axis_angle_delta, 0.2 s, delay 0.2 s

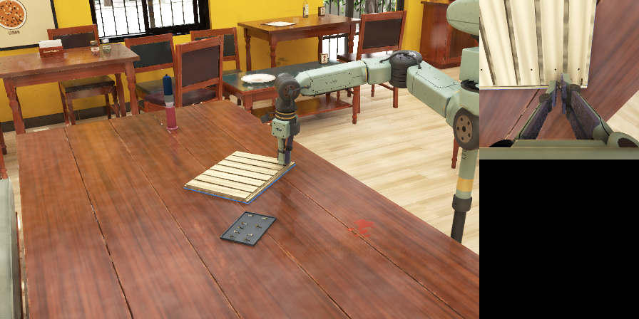R 520 -507 44, 2 -11 -99, -82 -57 4, 6. Base. Camera 1226 836 690, -35 -85 -39, -92 40 -5

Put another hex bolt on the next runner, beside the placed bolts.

position: -0.1 0.1 -0.6; gripper: 0.0
base: 0.0 0.0 0.0
